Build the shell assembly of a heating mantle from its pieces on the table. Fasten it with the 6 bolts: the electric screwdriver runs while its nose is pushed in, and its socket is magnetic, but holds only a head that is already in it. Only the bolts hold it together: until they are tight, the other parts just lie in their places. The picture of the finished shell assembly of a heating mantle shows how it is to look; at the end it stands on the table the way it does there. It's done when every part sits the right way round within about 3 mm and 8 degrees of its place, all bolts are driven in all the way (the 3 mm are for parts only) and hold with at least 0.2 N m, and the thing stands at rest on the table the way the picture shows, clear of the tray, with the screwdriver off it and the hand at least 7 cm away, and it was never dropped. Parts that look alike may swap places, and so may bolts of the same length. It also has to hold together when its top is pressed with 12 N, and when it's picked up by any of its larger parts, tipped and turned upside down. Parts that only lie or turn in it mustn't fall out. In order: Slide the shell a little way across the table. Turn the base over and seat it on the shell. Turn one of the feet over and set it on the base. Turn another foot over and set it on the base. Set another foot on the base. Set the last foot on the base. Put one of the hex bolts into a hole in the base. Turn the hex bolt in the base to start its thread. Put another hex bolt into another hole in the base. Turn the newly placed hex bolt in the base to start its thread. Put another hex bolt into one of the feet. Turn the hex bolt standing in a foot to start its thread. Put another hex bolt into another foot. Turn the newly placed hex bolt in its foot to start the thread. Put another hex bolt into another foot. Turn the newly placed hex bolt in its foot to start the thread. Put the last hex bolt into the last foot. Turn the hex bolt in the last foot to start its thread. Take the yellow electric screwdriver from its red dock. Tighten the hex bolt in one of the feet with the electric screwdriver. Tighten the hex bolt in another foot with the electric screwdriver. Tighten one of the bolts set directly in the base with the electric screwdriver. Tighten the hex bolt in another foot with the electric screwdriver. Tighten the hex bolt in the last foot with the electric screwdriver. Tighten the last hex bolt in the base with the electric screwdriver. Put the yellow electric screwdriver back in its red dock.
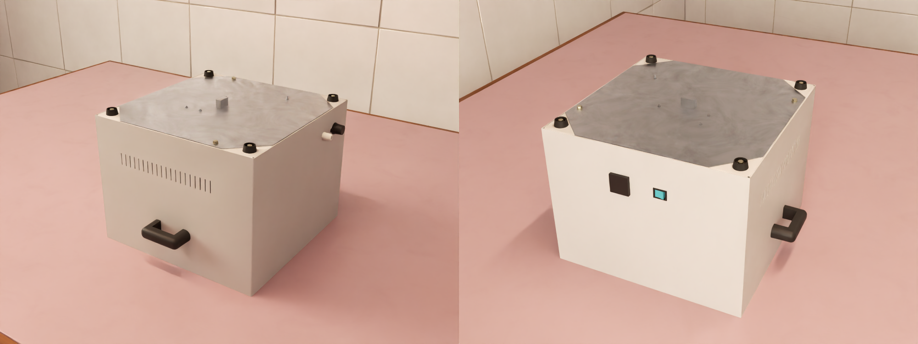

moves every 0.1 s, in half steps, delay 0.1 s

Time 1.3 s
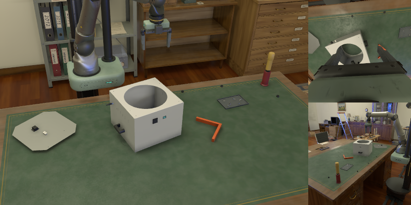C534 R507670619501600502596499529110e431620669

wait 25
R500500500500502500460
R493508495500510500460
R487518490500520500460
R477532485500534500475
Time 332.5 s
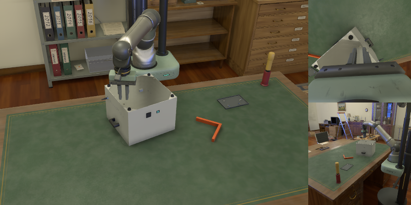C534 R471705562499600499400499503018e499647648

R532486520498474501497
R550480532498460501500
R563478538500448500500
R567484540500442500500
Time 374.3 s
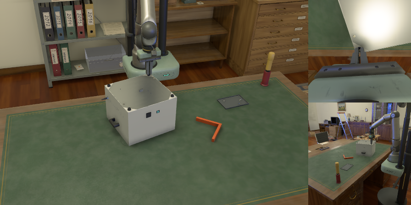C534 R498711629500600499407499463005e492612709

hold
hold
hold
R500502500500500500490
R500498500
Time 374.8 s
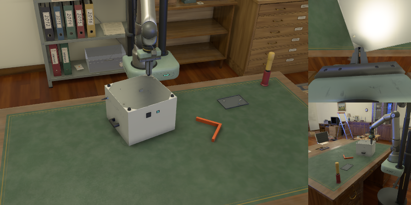C534 R498711629499600499407499464005e492612710

R500494500
hold
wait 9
R500494500500500500514
hold
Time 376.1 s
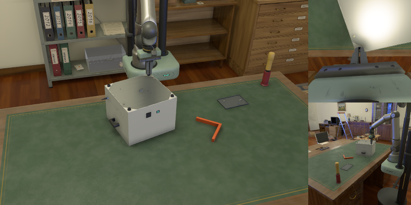C534 R498711629499600499407499464005e492612710

hold
hold
R500498500
R502486499
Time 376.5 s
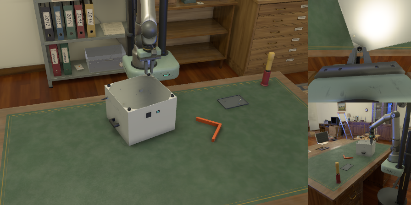C534 R498710629499600499407499464019e491612710

R500474497
R499472498
R500478500
R500488500
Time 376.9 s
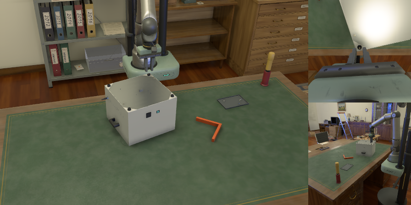C534 R498706628499600499407499464019e491612712

hold
hold
hold
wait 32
R502500499500498500504
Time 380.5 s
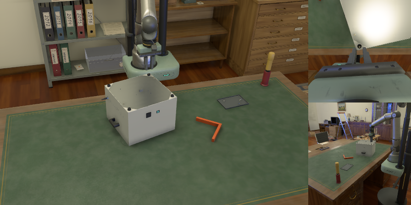C534 R498704628499600499407499464019e491612712

R507498499503490500500
R516496497504480502497
R529494494507466505500
R539492494509452505500
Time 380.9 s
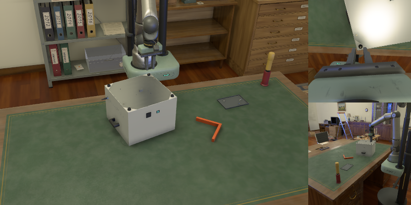C534 R500704628498600501412499453020e492612710

R543496495508444506500
R544500497507442505500
R546504499504440505500
R548506499503438503500
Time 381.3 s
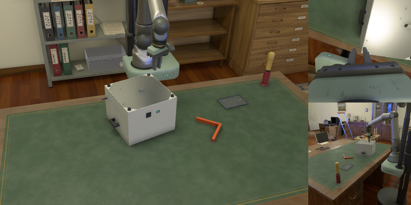C534 R510703627493600505439499420020e495613706

R549510503503440503500
R549516503500440503500
R549518506500440500500
R549520506500438500500
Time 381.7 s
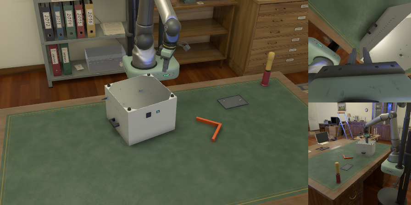C534 R521706627489599501483499402020e498614704

R549522506500440500500
R550522507500440500500
R549524509502440499500
R549528512500440497500
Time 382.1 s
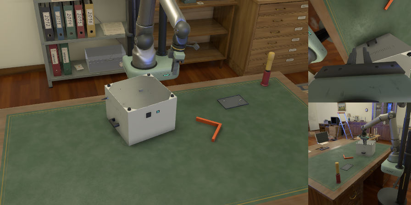C534 R533711628490599496529499404020e500614702

R550530510500438497500
R552528509500438497500
R552528509503440497500
R549528512503440497500
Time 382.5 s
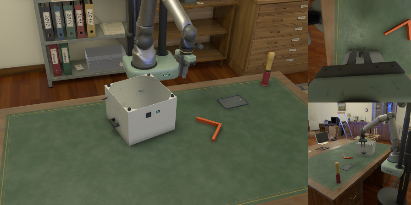C534 R543716630494600493566499425020e502615701

R550530510503440497500
R550532510503440497500
R550530510503438497500
R549528512502438499500
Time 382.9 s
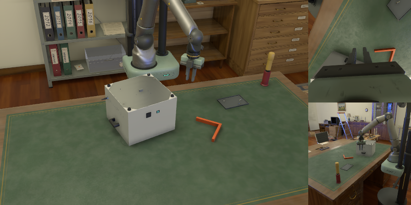C534 R554723633498600494593499462020e506617696

R550530510502440499500
R551532512503440500500
R550532510503440500500
R551532512503440500500
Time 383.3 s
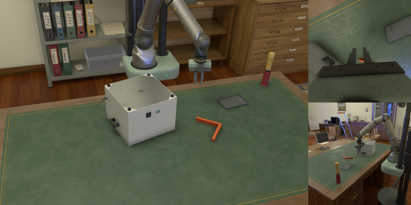C534 R565730636502600496600499509020e510620689

R553534511503438500500
R553536511503438500500
R552534509503440500500
R549532509501440502500
